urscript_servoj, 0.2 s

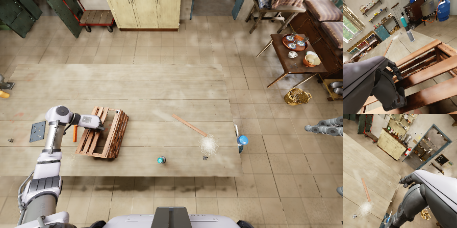R joints 65 93 135 -68 107 -133, 218 -313 630, 1 0 -100, 100 0 1, 96, tips 15 -12 123, 26 105 124, 5 106 125, -16 106 122, -40 102 103. L joints 8 46 86 83 -97 -86, 392 457 151, -4 2 -100, -2 100 2, 10, tips 15 -28 109, 22 -60 110, 5 -45 63, -12 -43 55, -28 -40 50. Torso joints 702. Base. Head 0 69. Camera 216 0 869, 36 0 -93, 0 -100 0
servoj([1.1279, 1.6268, 2.3539, -1.1821, 1.8689, -2.3132]) # right
rq_move(0) # right
set_thumb([0.015, -0.012, 0.123]) # right
set_index([0.026, 0.105, 0.124]) # right
set_middle([0.005, 0.106, 0.125]) # right
set_ring([-0.016, 0.106, 0.122]) # right
set_little([-0.040, 0.102, 0.103]) # right
servoj([0.1412, 0.8110, 1.5067, 1.4415, -1.6951, -1.5080]) # left
rq_move(229) # left
set_thumb([0.015, -0.028, 0.109]) # left
set_index([0.022, -0.060, 0.110]) # left
set_middle([0.005, -0.045, 0.063]) # left
set_ring([-0.012, -0.043, 0.055]) # left
set_little([-0.028, -0.040, 0.050]) # left
set_torso([0.702])
set_base([0.000, 0.000, 0.0000])
set_head([-0.0006, 1.2015])

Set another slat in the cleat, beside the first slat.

servoj([0.1410, 0.8089, 1.5029, 1.4387, -1.6938, -1.5115]) # left
rq_move(255) # left
set_thumb([0.018, -0.041, 0.103]) # left
set_index([0.021, -0.048, 0.103]) # left
set_ring([-0.012, -0.043, 0.056]) # left
set_base([0.000, 0.000, -0.0001])
